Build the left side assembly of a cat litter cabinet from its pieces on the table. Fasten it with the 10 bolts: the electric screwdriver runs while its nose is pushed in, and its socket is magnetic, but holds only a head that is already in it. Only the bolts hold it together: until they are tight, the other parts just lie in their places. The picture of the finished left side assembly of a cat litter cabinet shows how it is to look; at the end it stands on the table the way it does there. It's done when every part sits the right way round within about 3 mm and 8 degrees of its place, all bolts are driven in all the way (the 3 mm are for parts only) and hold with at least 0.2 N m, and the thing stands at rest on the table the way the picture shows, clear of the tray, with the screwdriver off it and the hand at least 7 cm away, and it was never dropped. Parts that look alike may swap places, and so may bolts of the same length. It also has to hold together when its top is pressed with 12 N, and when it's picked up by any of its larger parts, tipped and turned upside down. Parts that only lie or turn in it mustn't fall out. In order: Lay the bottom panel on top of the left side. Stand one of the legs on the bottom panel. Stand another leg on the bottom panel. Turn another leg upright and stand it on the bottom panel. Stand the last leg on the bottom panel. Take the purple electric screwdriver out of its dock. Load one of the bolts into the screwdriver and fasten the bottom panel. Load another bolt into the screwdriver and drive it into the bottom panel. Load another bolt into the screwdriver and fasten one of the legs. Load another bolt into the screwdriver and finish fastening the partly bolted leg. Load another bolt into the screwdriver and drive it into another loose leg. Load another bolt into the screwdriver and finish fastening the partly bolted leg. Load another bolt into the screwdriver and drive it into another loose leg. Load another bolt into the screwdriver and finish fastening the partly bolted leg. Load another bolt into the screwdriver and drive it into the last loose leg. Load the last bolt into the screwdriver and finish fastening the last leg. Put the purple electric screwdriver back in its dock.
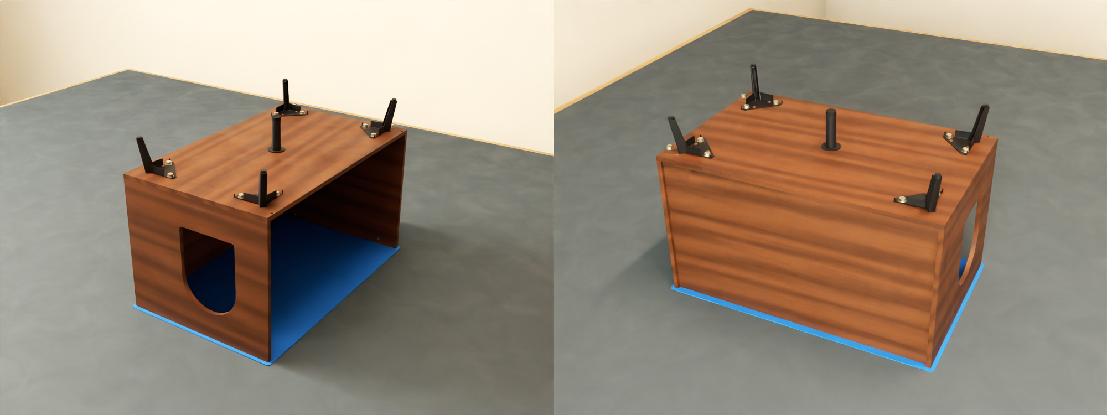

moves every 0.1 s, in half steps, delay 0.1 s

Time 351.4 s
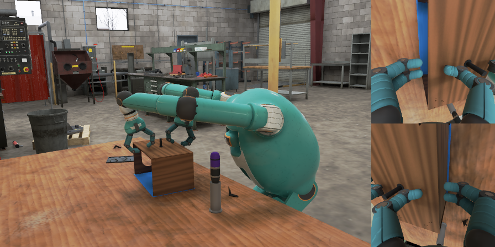C512 R486599617471595487587532537038t500472630i512527631m488527631e473546693 L449599600526596511588472537037t500528630i512473631m488473631e498548556

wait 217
R501500502
R507500503e503492501 L493500497
R512500504 L487498494e498496516
R513498506e502494499 L487490494
R512490504 L487474494
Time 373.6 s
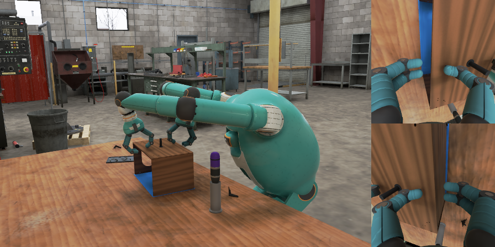C512 R487598617471595487587532537038t500472630i512527631m488527631e473544693 L447598599526596511588472538037t500528630i512473631m488473631e498549557

R510484505 L488468493499500498500
R507456503 L487438494500498500500
R509450506 L498440482497492499500
R509448506 L509448463494482502500
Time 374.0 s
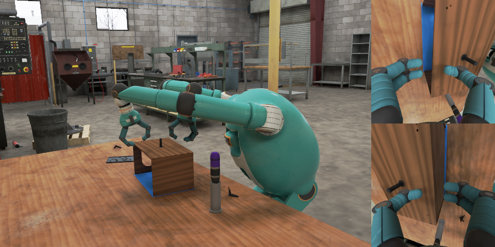C512 R489593618471595487587532537038t500472630i512527631m488527631e474542693 L445589598526596511588472539038t500528630i512473631m488473631e498545562

R507454503 L525462436489468502500
R504468499502500499500 L541476416487458502500e541466395
R502482499 L552484407487450502500
L554488407488448503500
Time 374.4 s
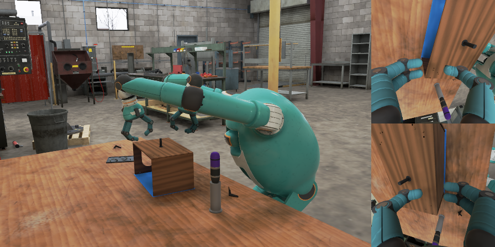C512 R491584619471595487587531537038t500472630i512527631m488527631e476536694 L451582583522597509575478562038t500528630i512473631m488473631e503538548

R501502502 L552494407487448502500
L549488406488448503500
L548486405488448503500
L547484403488448503500e573484436
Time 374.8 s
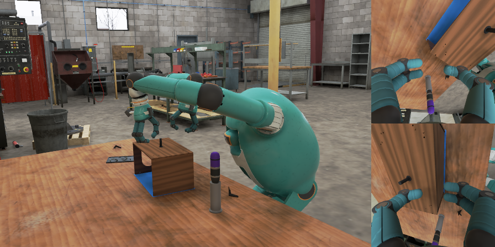C512 R491584619472595487587531537038t500472630i512527631m488527631e476536694 L462580563515599507546486588038t500528630i512473631m488473631e517535527

L545484404491448504500
L543484408491448504500
L544480407492446505500
L548484405492446505500
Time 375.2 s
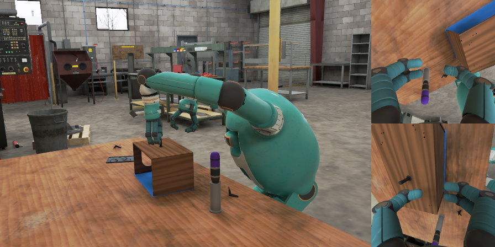C512 R491584619471595487587531537038t500472630i512527631m488527631e476536694 L472576543510599505509494599038t500528630i512473631m488473631e532532514

L549486404492448505500e576500460
L548486405493448504500
L544486407494450506500
L538488416494454506500
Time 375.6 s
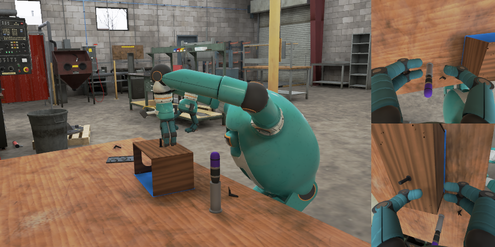C512 R491584619471595487587531537038t500472630i512527631m488527631e476536694 L482573522504600503470499595038t500528630i512473631m488473631e549533505

L530490433496464505500
L523494454498474504500
L511496476498486501500
hold
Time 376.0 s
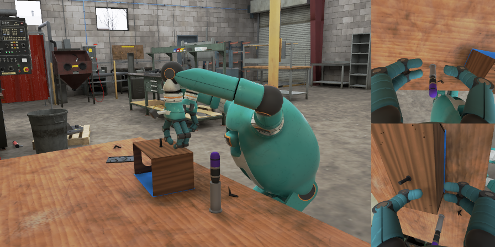C512 R491584619472595487587531537038t500472630i512527631m488527631e476536694 L488571509500600501448499585038t500528630i512473631m488473631e559535501

hold
L500500500
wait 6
R500498500
R498490504
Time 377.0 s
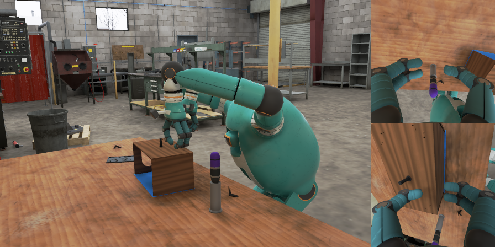C512 R491584619471595487587531537038t500472630i512527631m488527631e476536694 L488571509500600501447500585038t500528630i512473631m488473631e559535501

R496482512
R490486535
R483494559
R477500579
